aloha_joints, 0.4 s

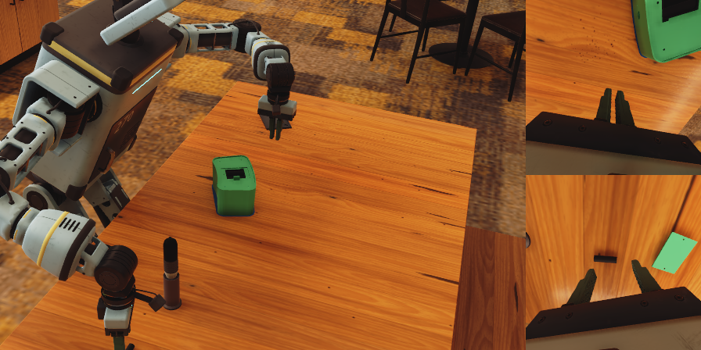R joints 91 89 -87 96 -93 70 -13, 380 -577 831, 1 0 -100, 35 -94 0, 64. L joints 102 58 -82 115 83 -90 146, 449 281 912, 0 0 -100, -100 -1 0, 9. Torso joints 428. Base. Camera 921 -1428 1923, -24 80 -55, 95 32 6
[1.776, 1.018, -1.428, 2.009, 1.448, -1.579, 2.555, 0.08, 1.582, 1.555, -1.519, 1.678, -1.616, 1.214, -0.227, 0.58, 0.428, 0.000, 0.000, 0.000]

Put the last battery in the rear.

[1.776, 1.018, -1.428, 2.009, 1.448, -1.579, 2.555, 0.09, 1.524, 1.521, -1.535, 1.637, -1.629, 1.139, 0.092, 0.58, 0.428, 0.000, 0.000, 0.000]
